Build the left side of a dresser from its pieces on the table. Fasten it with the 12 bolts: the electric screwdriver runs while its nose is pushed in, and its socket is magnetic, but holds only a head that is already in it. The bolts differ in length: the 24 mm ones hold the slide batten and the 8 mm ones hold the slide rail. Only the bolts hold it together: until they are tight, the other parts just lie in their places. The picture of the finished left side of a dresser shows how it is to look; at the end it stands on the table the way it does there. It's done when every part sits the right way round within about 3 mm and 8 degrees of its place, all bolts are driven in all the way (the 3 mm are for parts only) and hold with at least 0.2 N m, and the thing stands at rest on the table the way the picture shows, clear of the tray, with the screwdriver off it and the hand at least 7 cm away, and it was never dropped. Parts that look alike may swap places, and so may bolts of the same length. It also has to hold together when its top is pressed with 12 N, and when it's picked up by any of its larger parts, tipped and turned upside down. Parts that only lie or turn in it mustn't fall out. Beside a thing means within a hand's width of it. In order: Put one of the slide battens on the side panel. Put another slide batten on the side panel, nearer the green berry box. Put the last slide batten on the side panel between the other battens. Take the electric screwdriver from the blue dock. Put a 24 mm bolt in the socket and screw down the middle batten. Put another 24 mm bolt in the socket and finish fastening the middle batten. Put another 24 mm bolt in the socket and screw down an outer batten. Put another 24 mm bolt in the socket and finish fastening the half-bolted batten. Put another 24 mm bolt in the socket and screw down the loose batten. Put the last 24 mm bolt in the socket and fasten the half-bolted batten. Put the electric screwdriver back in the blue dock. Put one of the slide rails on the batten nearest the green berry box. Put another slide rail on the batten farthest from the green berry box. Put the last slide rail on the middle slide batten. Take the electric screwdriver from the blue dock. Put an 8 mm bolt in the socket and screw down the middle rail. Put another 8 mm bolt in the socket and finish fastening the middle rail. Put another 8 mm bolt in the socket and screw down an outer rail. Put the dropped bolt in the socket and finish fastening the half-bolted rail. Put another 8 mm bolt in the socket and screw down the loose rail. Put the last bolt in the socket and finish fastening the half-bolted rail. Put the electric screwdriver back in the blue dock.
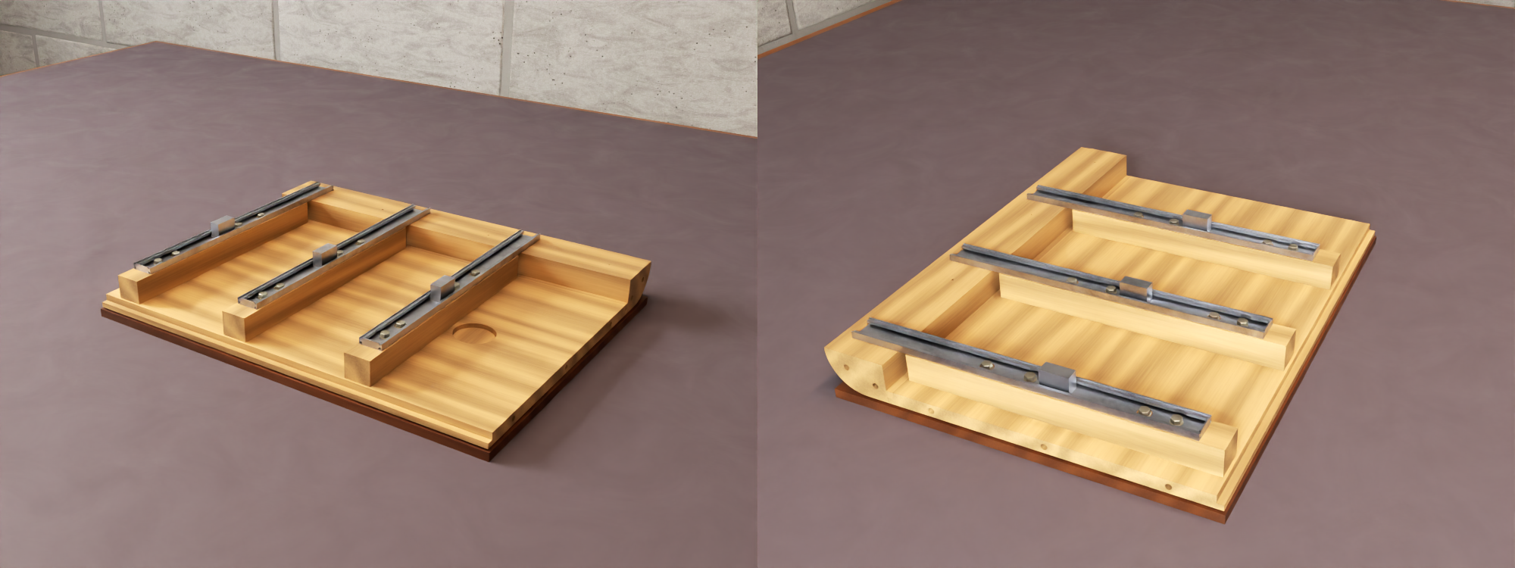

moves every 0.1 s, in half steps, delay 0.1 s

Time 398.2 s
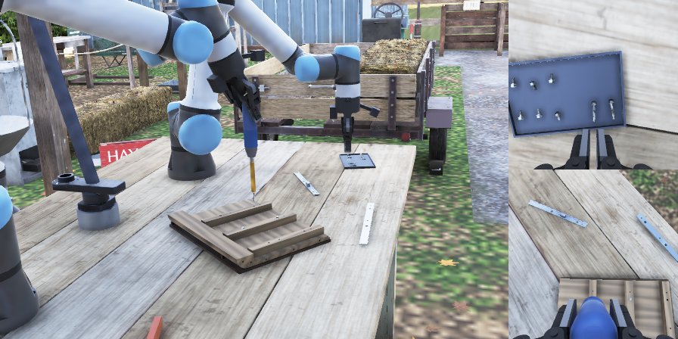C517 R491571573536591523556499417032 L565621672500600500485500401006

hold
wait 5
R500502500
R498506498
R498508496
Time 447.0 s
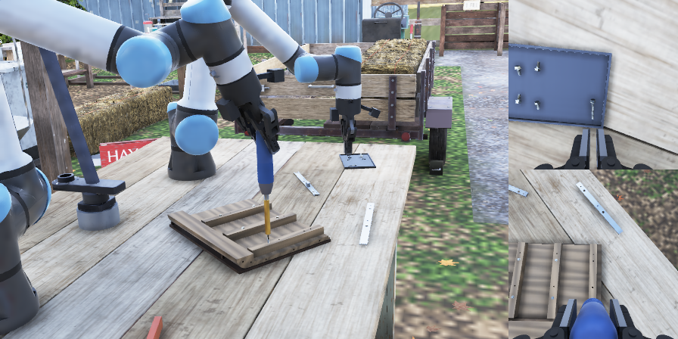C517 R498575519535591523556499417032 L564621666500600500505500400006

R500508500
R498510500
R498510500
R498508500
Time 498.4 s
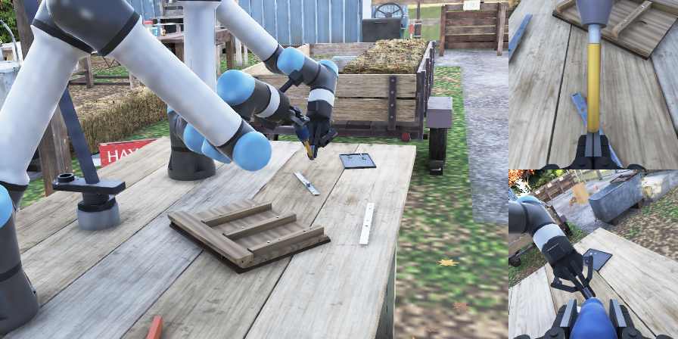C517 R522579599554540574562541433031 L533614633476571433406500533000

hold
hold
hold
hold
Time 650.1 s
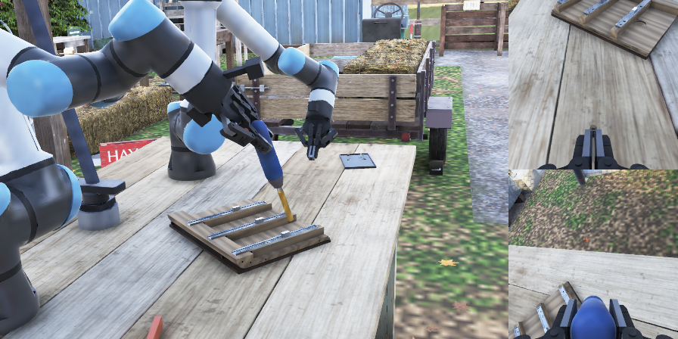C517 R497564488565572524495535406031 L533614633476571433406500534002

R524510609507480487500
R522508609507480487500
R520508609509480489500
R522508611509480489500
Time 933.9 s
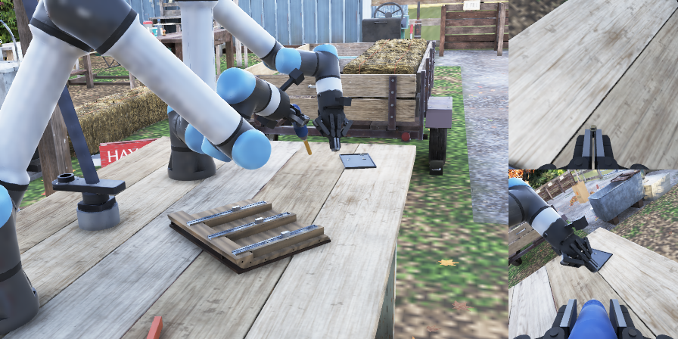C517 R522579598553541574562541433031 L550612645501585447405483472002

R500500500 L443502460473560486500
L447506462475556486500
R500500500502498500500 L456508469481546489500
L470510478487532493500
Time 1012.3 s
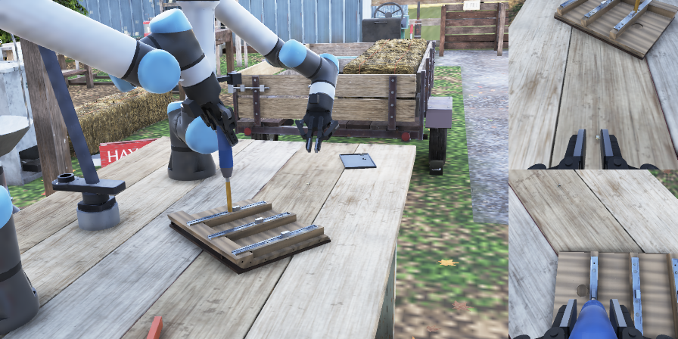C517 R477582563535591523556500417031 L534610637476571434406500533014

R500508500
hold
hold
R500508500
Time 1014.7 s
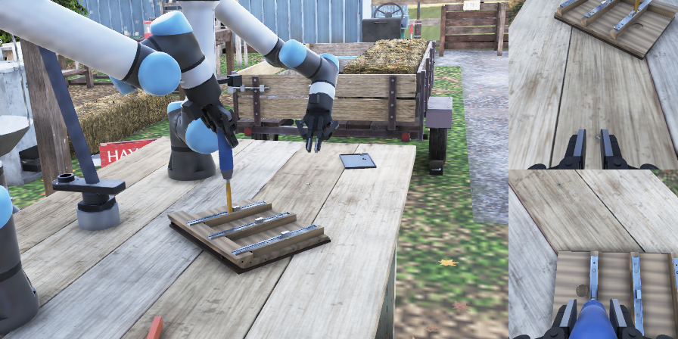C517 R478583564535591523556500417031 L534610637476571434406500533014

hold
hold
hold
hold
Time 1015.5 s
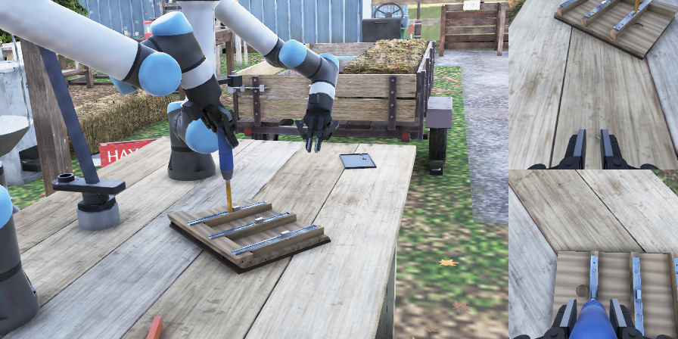C517 R478583564535591523556500417031 L534610637476571434406500533014

hold
R500510500
hold
hold
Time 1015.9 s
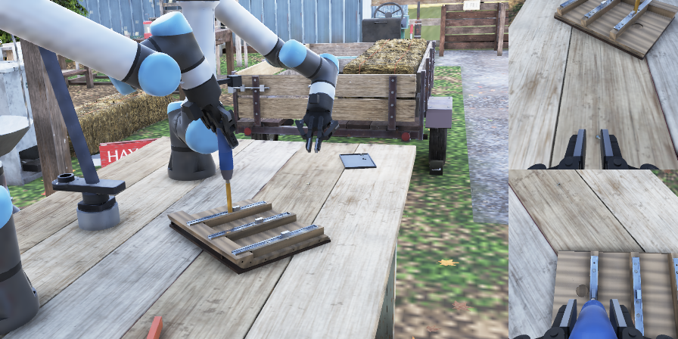C517 R478584564535591523556500417031 L534610637476571434406500533014

hold
hold
hold
hold
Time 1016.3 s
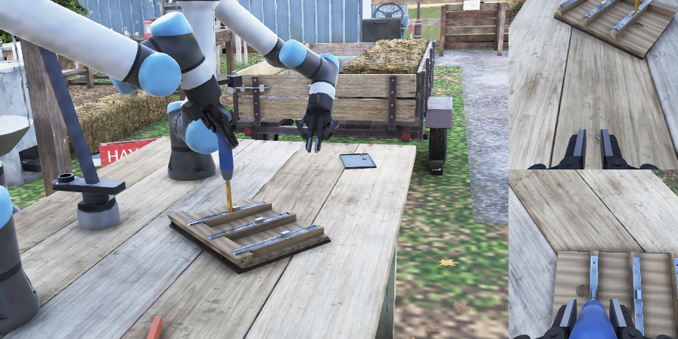C517 R478584564535591523556500417031 L534610637476571434406500533014

hold
hold
hold
hold
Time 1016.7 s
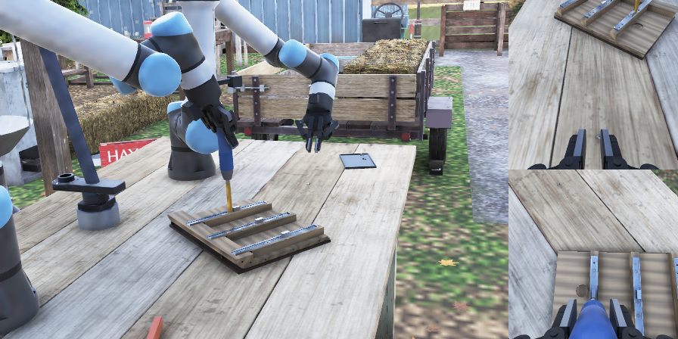C517 R478584564535591523556500417031 L534610637476571434406500533014

hold
hold
hold
hold
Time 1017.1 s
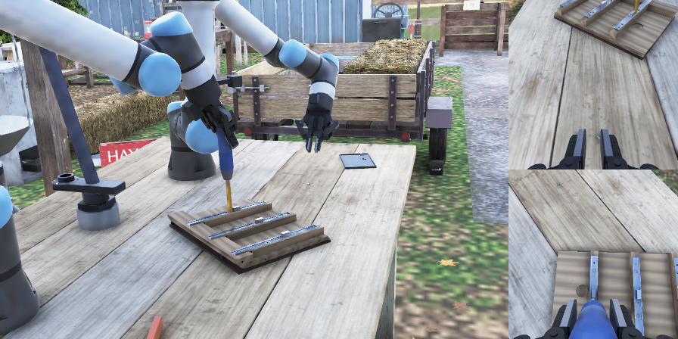C517 R478584564535591523556500417031 L534610637476571434406500533014

hold
hold
hold
hold
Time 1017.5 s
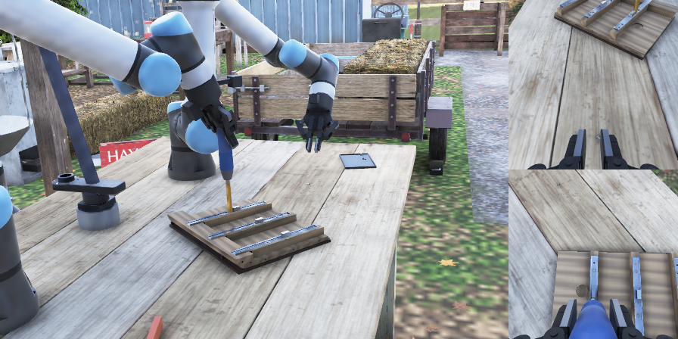C517 R478584564535591523556500417031 L534610637476571434406500533014

hold
hold
hold
hold
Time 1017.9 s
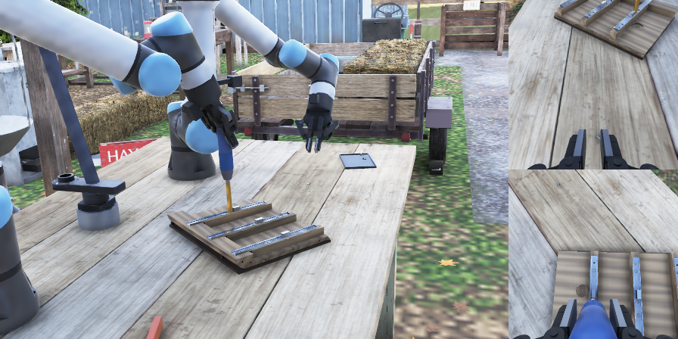C517 R478584564535591523556500417031 L534610637476571434406500533014

hold
R498506500 L500500500500498502496
R498502500 L500500500504492502500
R498498500 L500498500508484503500
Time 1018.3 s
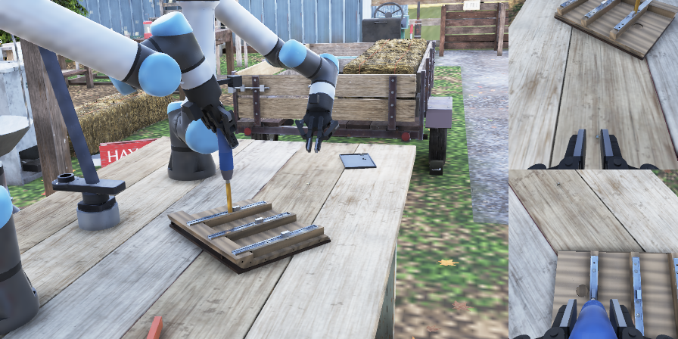C517 R477583564535591523556499417031 L534610637477571433405499532010

R498488500 L496494496515474507500
R498480500 L492494495521462509500
R498472500 L490494495527454510500
R500474500 L488496495529450512500
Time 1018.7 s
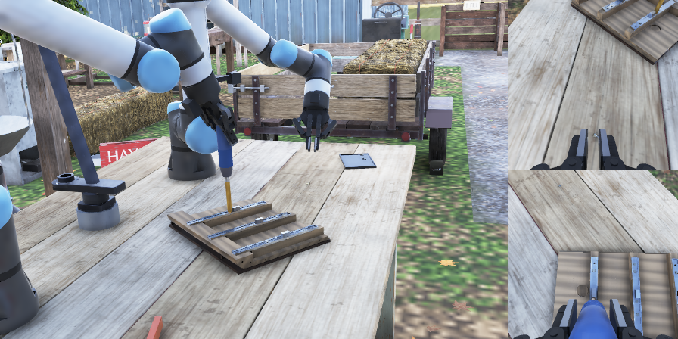C517 R477580564535591523556500417031 L533609636487578439401491509010

R500482500 L488500495531448512500
R502490500 L490504495531448512500
L490510497531450512500
R500498500 L488516497531448512500
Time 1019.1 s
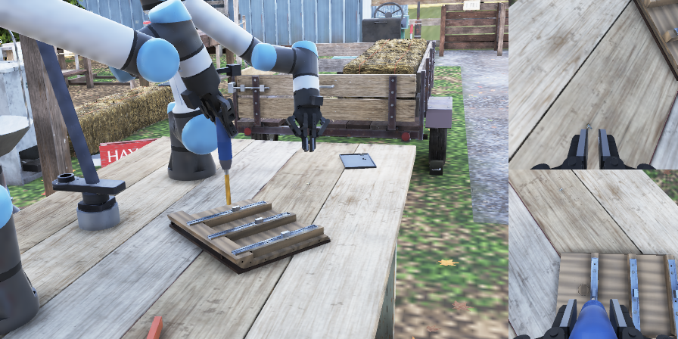C517 R477577564535591523556500417031 L531609635499588453405484473010

L486520497531448512500
L486524497531448512500
L486528497531448512500
L486532495529450510500
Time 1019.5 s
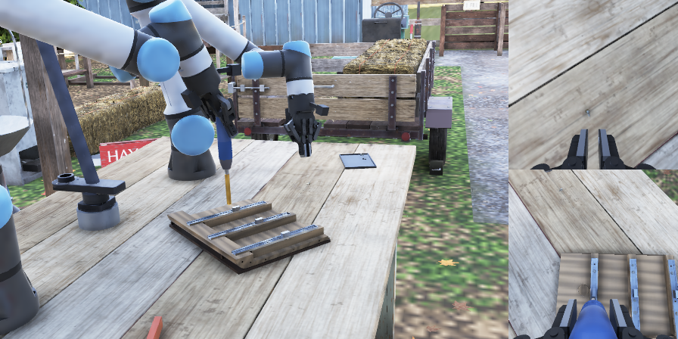C517 R477577564535591523556500417031 L528613634504597476424487436010

L488530495525456508500
L492524497521464509500
L494518498515474507500
L496512498510486503500
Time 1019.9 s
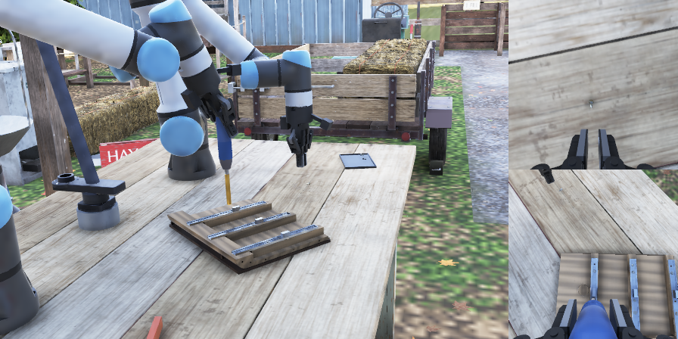C517 R477577564535591523556500417031 L526620634501600496450497413010

L498504498504494500500
hold
hold
hold
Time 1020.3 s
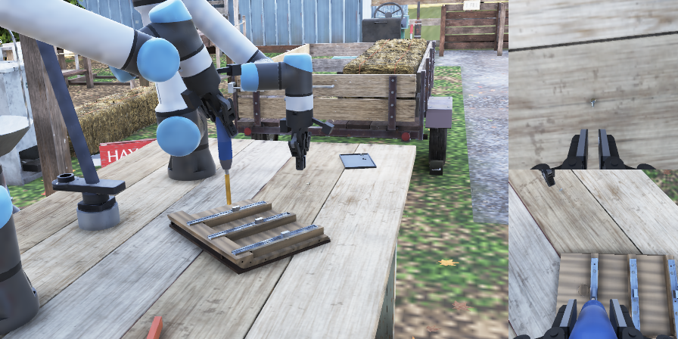C517 R477577564535591523556500417031 L525621633500600500457500410010

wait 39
L504506500500502500500
L508514497500504502500
L514524493500504502500
L519532491500506500500
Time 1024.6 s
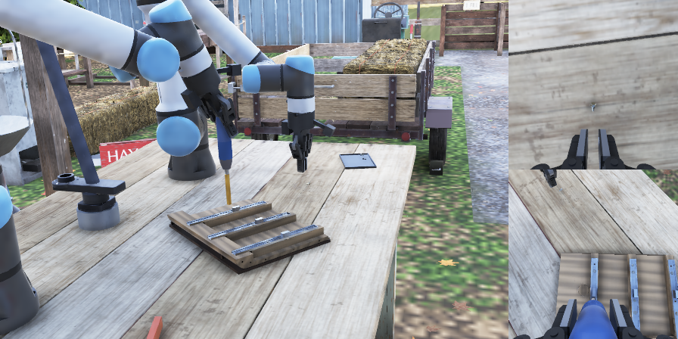C517 R477577564535591523556500417031 L526623633499600500455500411010

L520534493500506498500
L516530495500506498500
L510522497
L506512500
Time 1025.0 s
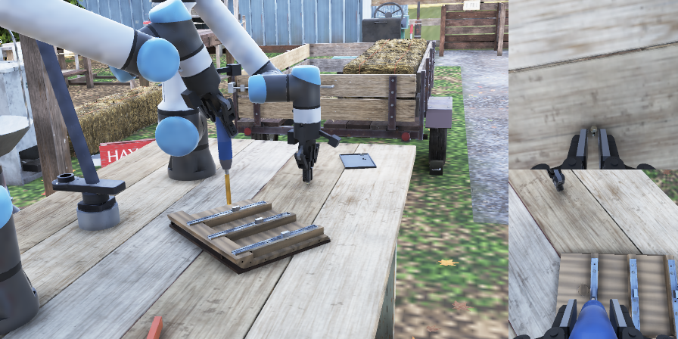C517 R477577564535591523556500417031 L530630631500600500451500413010

L502504500
hold
hold
L500500500
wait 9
L500504498
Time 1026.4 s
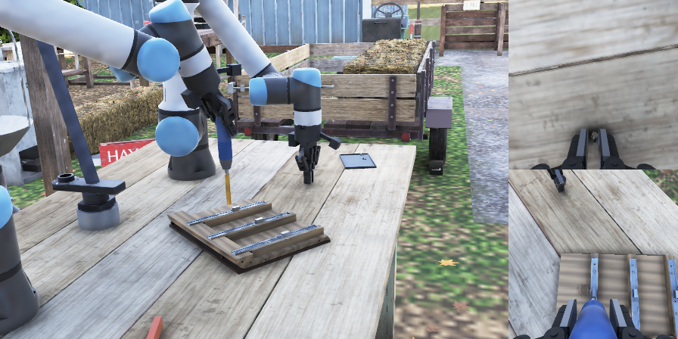C517 R477577564535591523556500417031 L530631631500600500451500413010

L500506498
L500508500
L500508500
L500508500
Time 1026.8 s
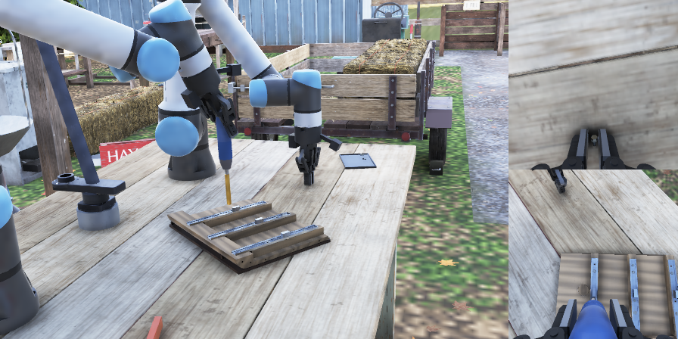C517 R477577564535591523556500417031 L530632631500600500451500413010

L500510500
L500500500
hold
hold
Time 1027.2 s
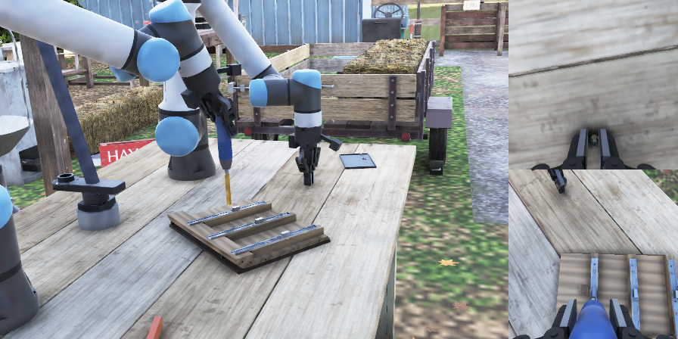C517 R477577564535591523556500417031 L530632631500600500451500413010

hold
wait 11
L500498500
L500496500
L500494498
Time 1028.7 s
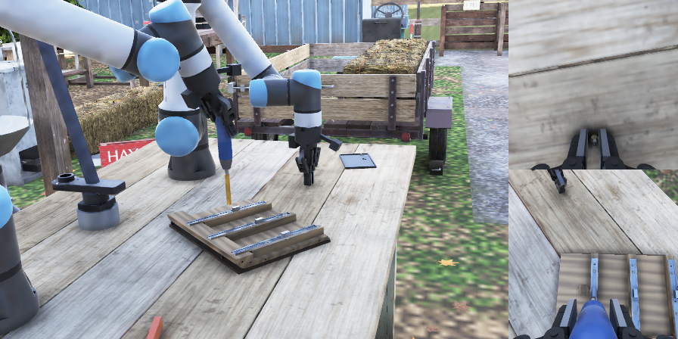C517 R477577564535591523556500417031 L530632631500600500451500413010

hold
L500496500
hold
hold
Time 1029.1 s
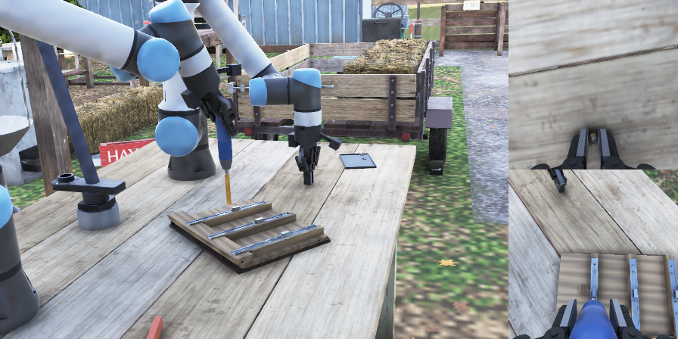C517 R477577564535591523556500417031 L530631631500600500451500413010

hold
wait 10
L500502498
hold
L500504500
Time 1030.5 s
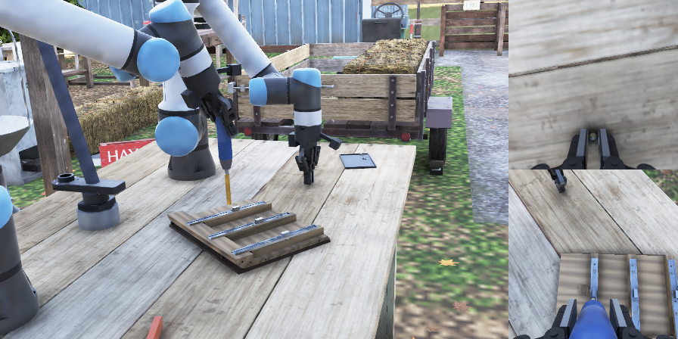C517 R477577564535591523556500417031 L530631631500600500451500413010

hold
hold
L500502500
hold
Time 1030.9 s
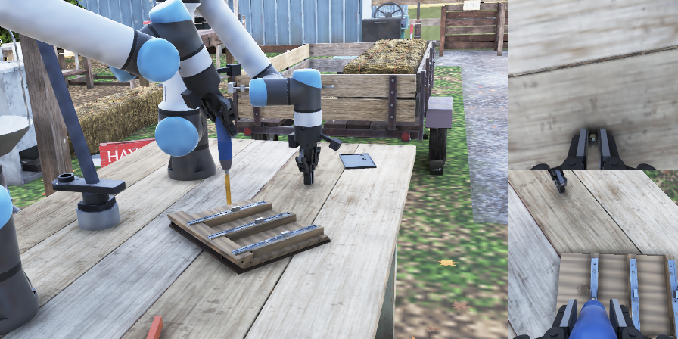C517 R477577564535591523556500417031 L530632631500600500451500413010

hold
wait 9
L500500500500500500497
hold
hold
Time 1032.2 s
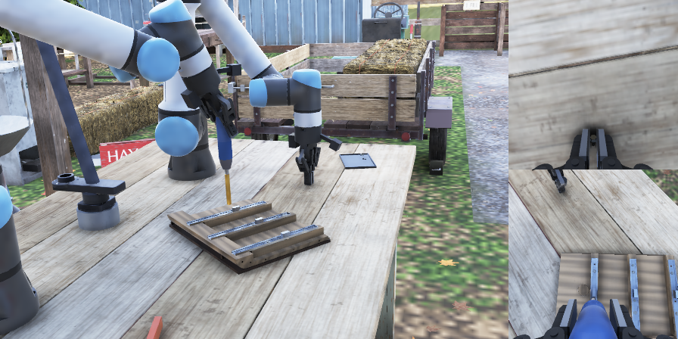C517 R477577564535591523556500417031 L530632631500600500451500413007

hold
L500500500500500500497
hold
hold
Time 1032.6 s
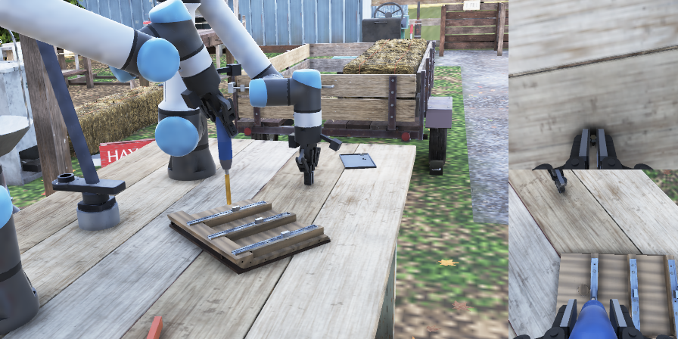C517 R477577564535591523556500417031 L530632631500600500451500413006

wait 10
L500498500
L500494500
L500490500
L500482500
L502474500
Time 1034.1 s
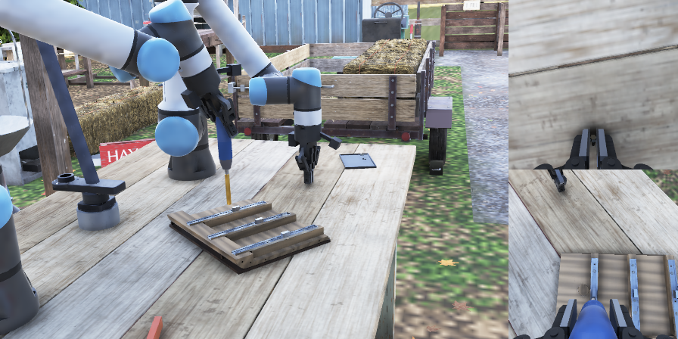C517 R477577564535591523556500417031 L530630631500600500451500413006

L504470504
L511466509500496502500
L527460520500492502500
L544458531500488500500
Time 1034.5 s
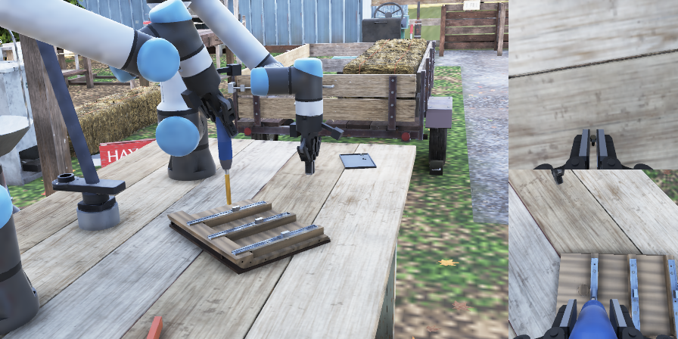C517 R477577564535591523556500417031 L532623632500600500453500412006

L559460544500484500500
L572464553500480500500
L580472561500478500500
L583484564500478500500
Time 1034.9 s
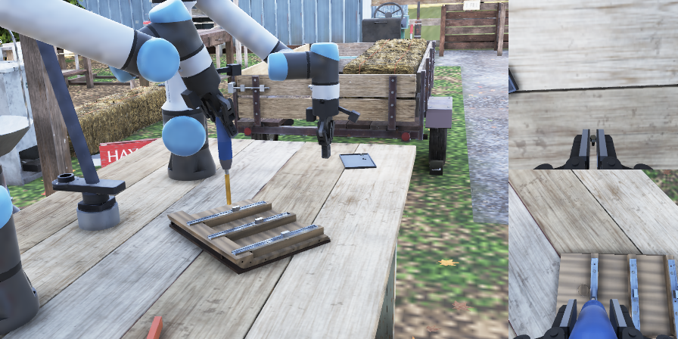C517 R477577564535591523556500417031 L546615642500600499465499406006

L581502565502478500500
L578518561502478500500
L574534559500478500500
L570542557500480500500
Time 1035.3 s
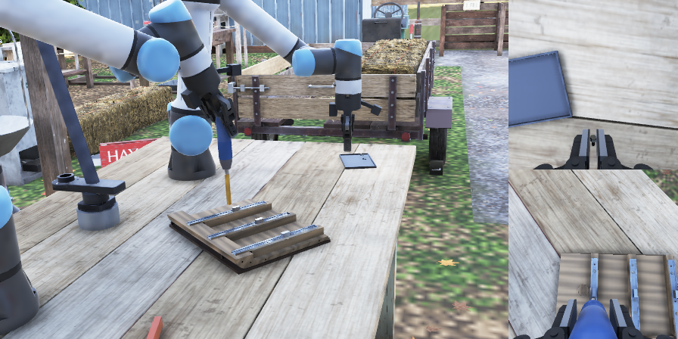C517 R477577564535591523556500417031 L564616656499600500481499402006

L566548552502482498500
L557548540502484498500
L542544529500488498500
L525536520500492498500
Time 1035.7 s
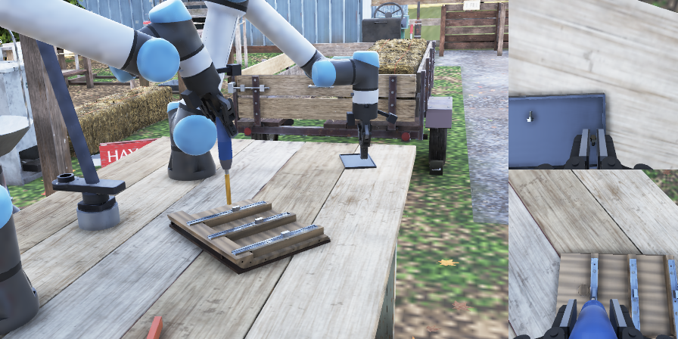C517 R477577564535591523556500417031 L578627667499600499495499400006

L513524509
L502514502
L500506500
hold
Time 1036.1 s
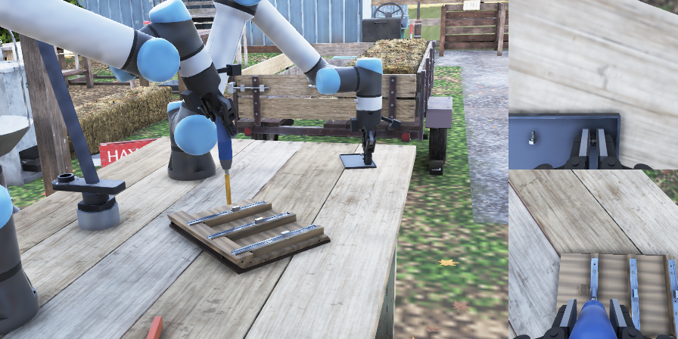C517 R477577564535591523556500417031 L580631668500600499496499400006

hold
hold
hold
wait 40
L500500500500500500506
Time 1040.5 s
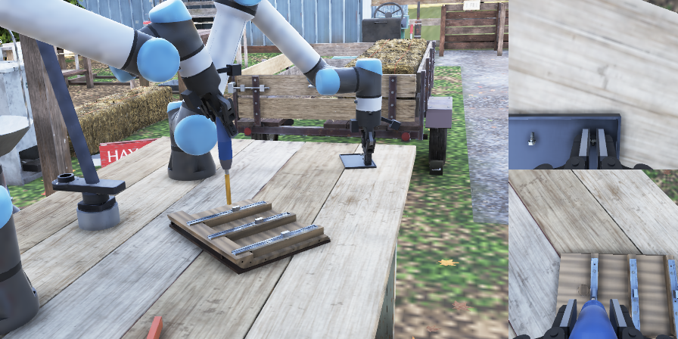C517 R477577564535591523556500417031 L580631668500600500496500400006

hold
hold
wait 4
L498498500
L498494500
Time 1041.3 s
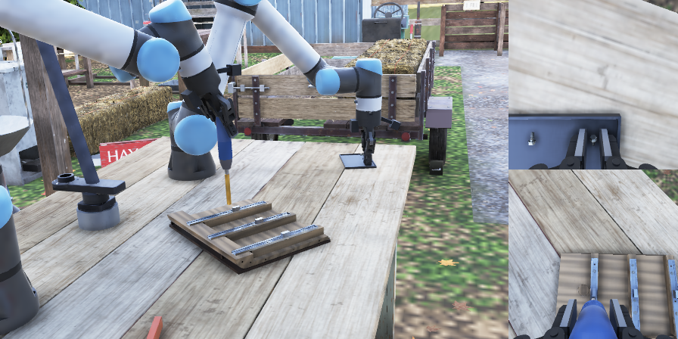C517 R477577564535591523556500417031 L580631668500600500496500400013

L498486500
L496480500
L492474499
L486470499500500500496
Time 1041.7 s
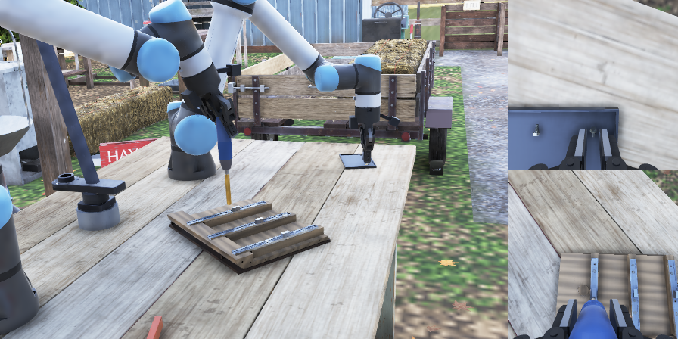C517 R477577564535591523556500417031 L579628668500600500496500400013

L482472501
L480476501
L482482501
L488488501
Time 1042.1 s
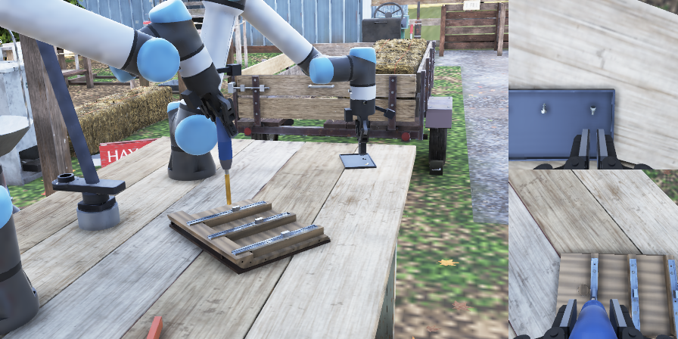C517 R477577564535591523556500417031 L575622668500600500496500400007

hold
hold
hold
hold
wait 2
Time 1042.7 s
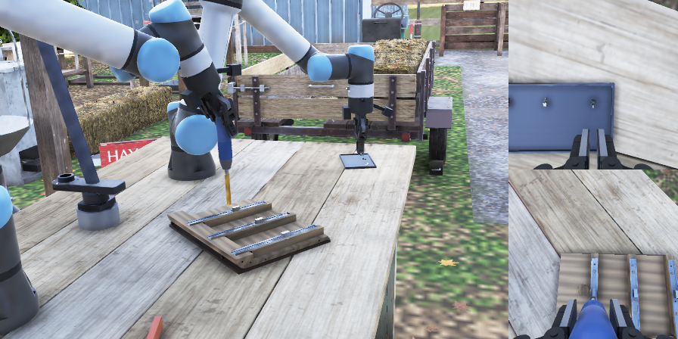C517 R477577564535591523556500417031 L574621668500600500496500400007

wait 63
L500500500500500500503
hold
L500500500500500500504
hold
hold
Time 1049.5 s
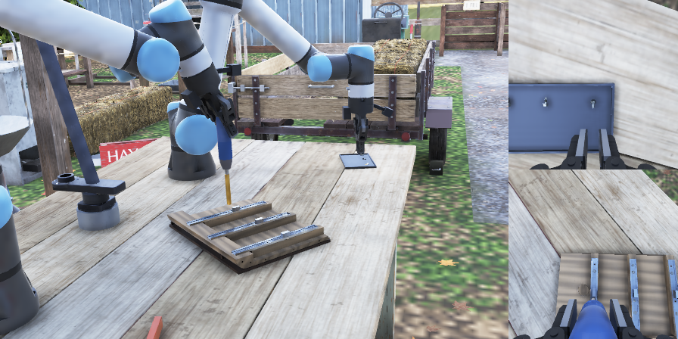C517 R477577564535591523556500417031 L574621668500600500496500400011

L500500500500500500497
hold
hold
hold
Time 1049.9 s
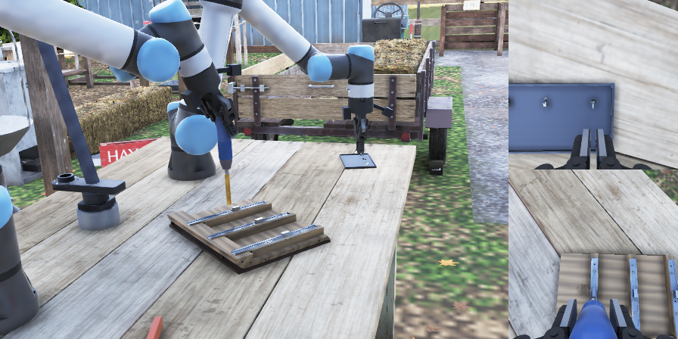C517 R477577564535591523556500417031 L574621668500600500496500400006

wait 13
L502510500
L506520500
L508532499
L510534499
